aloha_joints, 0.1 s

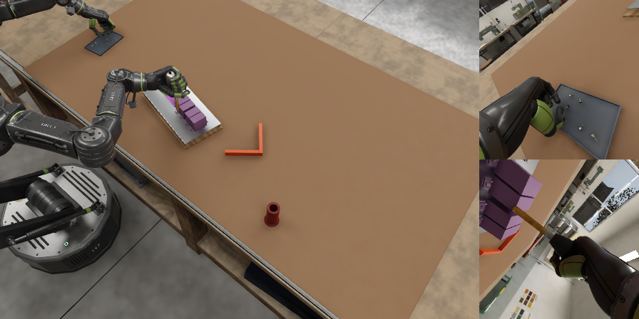R joints 90 73 -102 117 1 -87 9, 505 -505 964, 15 -99 -8, 98 16 -9, 0, tips 36 65 102, 20 36 70, 6 35 70, -9 31 66, -21 30 63. L joints 66 33 -64 65 81 -53 -4, 637 152 775, -7 -20 -98, -86 51 -4, 1, tips 17 -35 107, 19 -58 108, 7 -44 74, -10 -40 66, -22 -39 59. Torso joints 306. Base. Camera -36 -1171 1863, 42 35 -84, 64 -77 0
[1.151, 0.571, -1.126, 1.130, 1.422, -0.922, -0.073, 0.01, 0.017, -0.035, 0.107, 0.019, -0.058, 0.108, 0.007, -0.044, 0.074, -0.010, -0.040, 0.066, -0.022, -0.039, 0.059, 1.578, 1.271, -1.781, 2.038, 0.017, -1.523, 0.151, 0.00, 0.036, 0.065, 0.102, 0.020, 0.036, 0.070, 0.006, 0.035, 0.070, -0.009, 0.031, 0.066, -0.021, 0.030, 0.063, 0.306, 0.000, 0.000, 0.000]

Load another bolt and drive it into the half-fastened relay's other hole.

[1.141, 0.582, -1.141, 1.172, 1.368, -0.900, 0.022, 0.00, 0.017, -0.036, 0.106, 0.019, -0.058, 0.108, 0.007, -0.044, 0.074, -0.010, -0.040, 0.066, -0.022, -0.039, 0.059, 1.580, 1.272, -1.778, 2.038, 0.024, -1.522, 0.151, 0.00, 0.034, 0.070, 0.099, 0.021, 0.043, 0.055, 0.005, 0.043, 0.058, -0.010, 0.041, 0.053, -0.021, 0.040, 0.050, 0.306, 0.000, 0.000, 0.000]
